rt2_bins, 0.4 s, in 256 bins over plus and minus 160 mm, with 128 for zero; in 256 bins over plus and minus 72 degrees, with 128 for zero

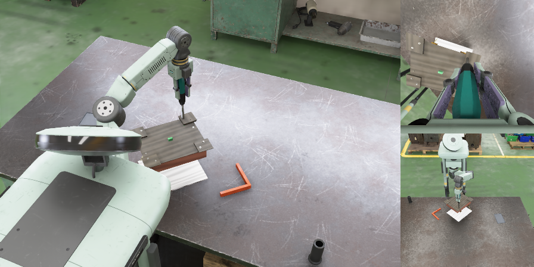R 797 67 330, 0 0 -100, 89 -45 0, 27. Base. Camera -470 -560 1448, 67 29 -69, 39 -92 -1

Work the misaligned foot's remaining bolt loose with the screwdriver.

0 128 128 123 128 128 128 255 128 128 128
